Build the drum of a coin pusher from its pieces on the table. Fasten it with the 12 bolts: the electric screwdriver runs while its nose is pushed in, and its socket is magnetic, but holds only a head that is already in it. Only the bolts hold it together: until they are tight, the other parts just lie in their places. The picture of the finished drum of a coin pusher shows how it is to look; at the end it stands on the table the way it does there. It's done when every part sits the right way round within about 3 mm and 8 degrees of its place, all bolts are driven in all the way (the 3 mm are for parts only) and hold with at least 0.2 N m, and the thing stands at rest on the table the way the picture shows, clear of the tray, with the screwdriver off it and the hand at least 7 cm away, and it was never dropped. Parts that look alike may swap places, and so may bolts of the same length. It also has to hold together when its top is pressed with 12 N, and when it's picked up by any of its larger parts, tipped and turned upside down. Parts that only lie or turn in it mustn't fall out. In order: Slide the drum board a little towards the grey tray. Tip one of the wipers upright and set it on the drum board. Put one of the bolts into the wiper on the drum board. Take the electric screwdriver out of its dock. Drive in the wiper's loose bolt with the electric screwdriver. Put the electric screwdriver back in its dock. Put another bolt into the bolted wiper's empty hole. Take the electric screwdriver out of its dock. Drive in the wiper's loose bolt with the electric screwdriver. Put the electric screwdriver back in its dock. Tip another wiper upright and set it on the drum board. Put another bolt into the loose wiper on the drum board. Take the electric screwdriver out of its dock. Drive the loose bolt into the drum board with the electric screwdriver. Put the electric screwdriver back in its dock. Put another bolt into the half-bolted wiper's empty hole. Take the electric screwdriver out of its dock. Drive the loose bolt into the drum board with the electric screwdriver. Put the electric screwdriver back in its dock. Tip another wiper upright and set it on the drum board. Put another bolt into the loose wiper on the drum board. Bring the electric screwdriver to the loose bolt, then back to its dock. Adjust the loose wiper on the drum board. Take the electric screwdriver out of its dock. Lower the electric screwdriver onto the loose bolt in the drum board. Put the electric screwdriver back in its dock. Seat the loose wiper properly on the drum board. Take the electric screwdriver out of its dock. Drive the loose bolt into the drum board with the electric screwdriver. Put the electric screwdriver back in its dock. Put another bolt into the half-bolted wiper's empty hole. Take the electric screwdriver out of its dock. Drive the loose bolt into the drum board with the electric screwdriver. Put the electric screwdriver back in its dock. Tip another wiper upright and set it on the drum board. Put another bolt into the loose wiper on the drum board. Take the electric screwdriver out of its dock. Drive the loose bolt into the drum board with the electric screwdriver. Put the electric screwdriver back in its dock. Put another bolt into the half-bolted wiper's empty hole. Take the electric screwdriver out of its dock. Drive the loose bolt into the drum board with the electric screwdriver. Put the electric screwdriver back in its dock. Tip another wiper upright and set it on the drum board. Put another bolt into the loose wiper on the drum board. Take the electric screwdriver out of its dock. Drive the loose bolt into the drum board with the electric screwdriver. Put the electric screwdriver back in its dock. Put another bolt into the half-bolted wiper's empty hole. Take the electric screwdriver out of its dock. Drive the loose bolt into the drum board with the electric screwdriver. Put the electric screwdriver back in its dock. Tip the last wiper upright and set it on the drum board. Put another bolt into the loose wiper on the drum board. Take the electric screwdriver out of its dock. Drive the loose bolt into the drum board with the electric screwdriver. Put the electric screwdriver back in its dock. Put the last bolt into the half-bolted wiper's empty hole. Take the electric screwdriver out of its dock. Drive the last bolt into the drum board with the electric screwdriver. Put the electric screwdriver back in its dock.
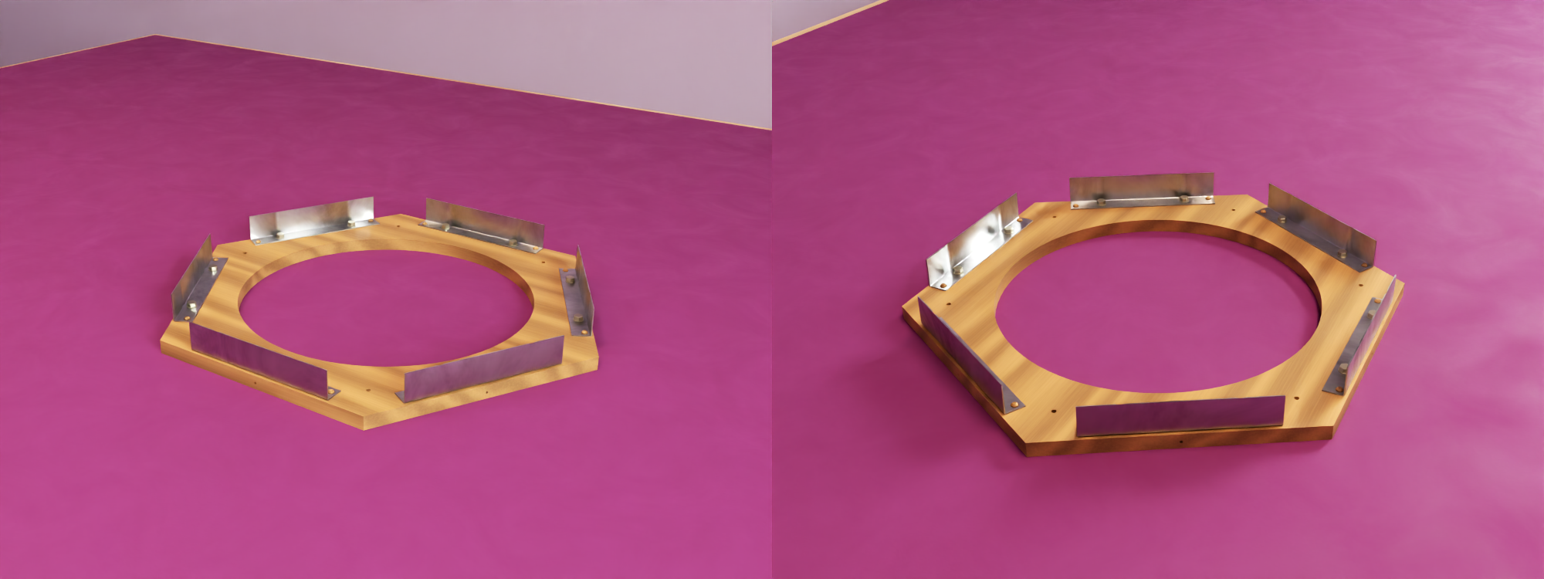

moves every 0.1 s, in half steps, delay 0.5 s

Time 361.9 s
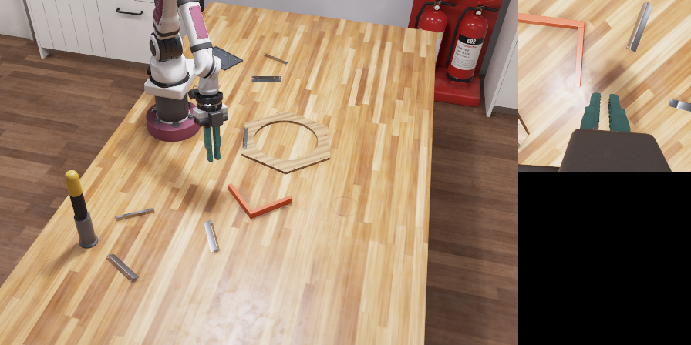C542 R478747541506597476419491442010

R552514606504426506500
R548514609504426506500
R544514609504424506500
R536514610502424505500
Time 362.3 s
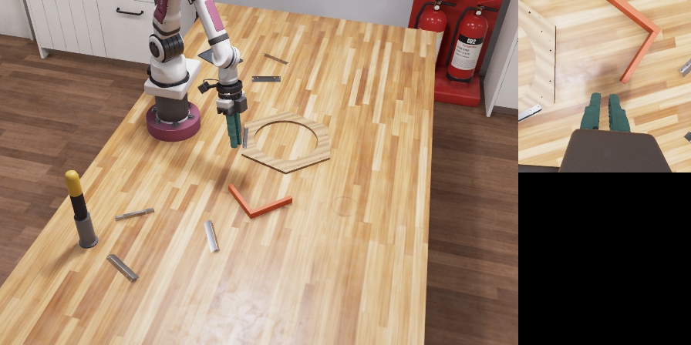C542 R492749560512598482456489411010

R531514612503424504500
R526514614503426504500
R521514614502426505500
R516514616502424505500
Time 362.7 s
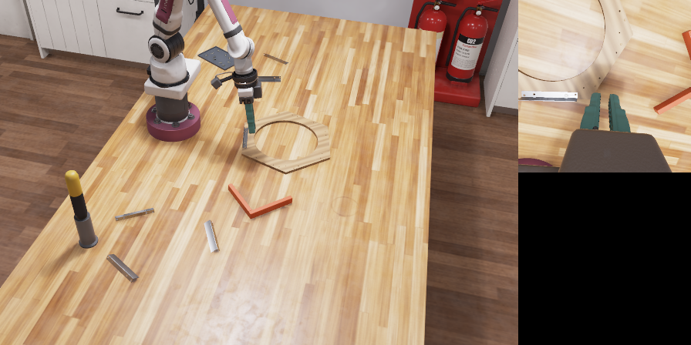C542 R502752581514598489506488401010

R513514617502424505500
R509514617500426504500
R504514617500426504500
R500514617500426504500
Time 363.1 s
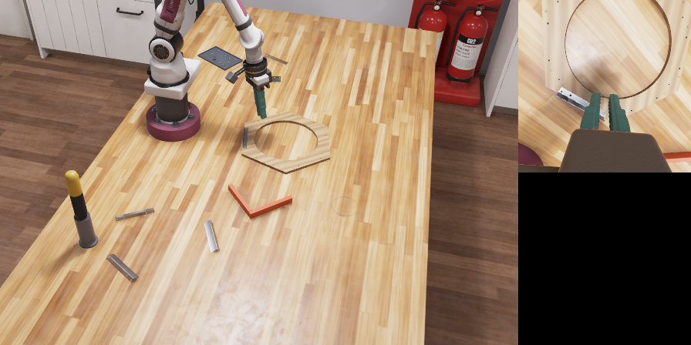C542 R508755603513599495555488417010

R494514616500428504500
R487512616500430504500
R483512616501430503500
R477512613501432503500
